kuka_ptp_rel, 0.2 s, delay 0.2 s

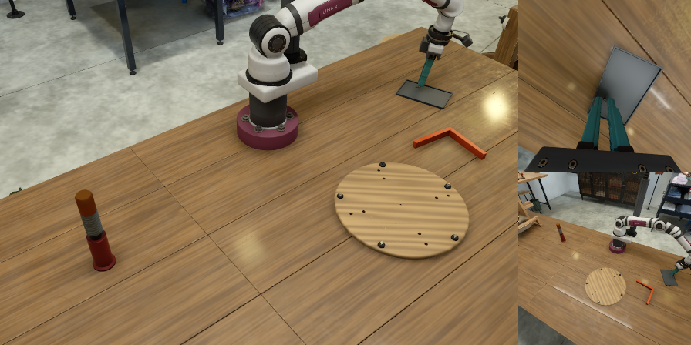R joints -76 66 53 -17 77 -165, 110 515 29, -8 -7 -99, 61 -79 0, 11. Camera 895 -709 867, -59 45 -67, 60 80 1

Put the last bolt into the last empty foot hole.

PTP_REL {A1 0.09, A2 0.41, A3 0.32, A4 0.62, A5 -1.05, A6 0.39}
